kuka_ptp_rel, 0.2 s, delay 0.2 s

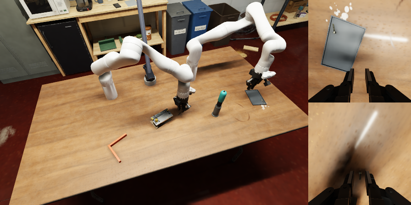R joints 35 55 -38 81 37 56 38, 377 125 47, -1 0 -100, 87 50 0, 22. L joints -86 66 -82 102 67 78 163, 377 641 98, 0 -1 -100, 10 -100 1, 22. Camera 1001 -186 923, -64 13 -76, 26 96 -5

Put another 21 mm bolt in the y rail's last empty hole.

L: PTP_REL {A1 2.90, A2 1.82, A3 2.24, A4 -6.78, A5 0.40, A6 0.30, A7 0.71}
